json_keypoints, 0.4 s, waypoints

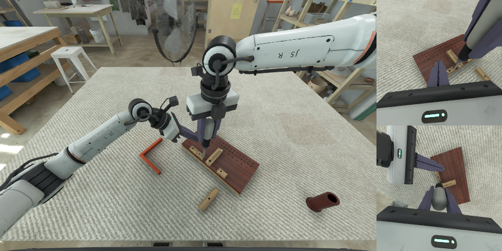R 428 -64 191, 0 0 -100, 34 -94 0, 34. L 487 -34 103, 12 -70 -71, -93 -34 17, 2. Base. Head 0 48. Camera 148 0 555, 67 0 -74, 0 -100 0
{"right": {"points": [427.9, -63.2, 311.2, 418.8, -38.0, 191.2, 437.4, -89.1, 191.3]}, "left": {"points": [472.1, 49.3, 187.7, 476.6, -37.8, 104.5, 496.6, -30.5, 100.8]}, "base": [0.0, 0.0, 0.000], "head": [0.000, 0.837]}

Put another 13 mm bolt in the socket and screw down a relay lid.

{"right": {"points": [427.8, -64.2, 308.5, 424.2, -54.1, 188.5, 431.2, -73.3, 188.4]}, "left": {"points": [477.3, 15.0, 159.6, 482.8, -74.6, 79.4, 502.7, -71.0, 79.3]}, "base": [-0.3, 0.0, 0.000]}
